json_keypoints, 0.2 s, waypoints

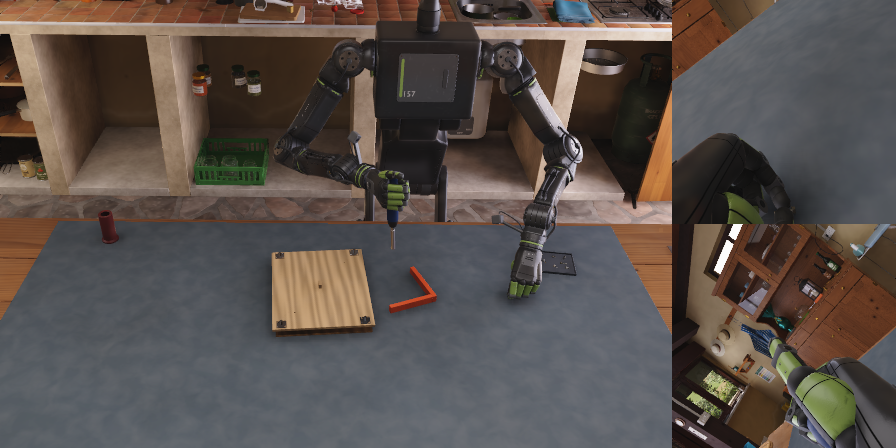R 491 -50 323, 18 98 9, 98 -18 3, 0, tips 65 95 80, 22 46 73, 5 45 74, -12 42 73, -29 45 71. L 520 214 0, 0 -14 -99, -97 22 -4, 0, tips 17 -39 106, 19 -52 108, 6 -43 70, -10 -41 62, -21 -40 56. Base. Camera 1916 -252 1201, -82 0 -57, 0 100 1
{"right": {"points": [469.8, -167.6, 312.2, 481.4, -48.2, 322.5, 501.1, -51.9, 323.2], "thumb": [64.9, 95.3, 79.9], "index": [22.3, 45.7, 72.9], "middle": [4.9, 44.9, 73.6], "ring": [-11.7, 42.5, 73.1], "little": [-28.9, 44.6, 70.9]}, "left": {"points": [519.5, 231.0, 119.3, 510.3, 216.3, 0.1, 529.8, 211.8, 0.8], "thumb": [17.0, -38.9, 106.0], "index": [19.1, -51.9, 107.7], "middle": [6.4, -43.2, 70.0], "ring": [-9.6, -41.1, 61.7], "little": [-21.1, -40.2, 55.8]}, "base": [0.0, 0.0, 0.000]}

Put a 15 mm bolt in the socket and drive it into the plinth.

{"right": {"points": [469.9, -167.7, 313.0, 481.6, -48.2, 322.6, 501.2, -51.9, 323.3], "thumb": [64.4, 95.4, 79.3], "index": [22.5, 45.3, 69.3], "middle": [5.1, 45.4, 69.0], "ring": [-11.8, 42.4, 69.8], "little": [-29.0, 44.9, 69.9]}, "left": {"points": [518.6, 231.7, 117.0, 509.3, 216.1, -2.1, 528.8, 211.6, -1.3], "thumb": [16.8, -34.9, 106.0], "index": [18.1, -56.0, 107.7], "middle": [6.3, -43.3, 70.5], "ring": [-9.6, -41.1, 61.5], "little": [-20.7, -39.7, 56.2]}, "base": [-0.2, 0.8, 0.000]}
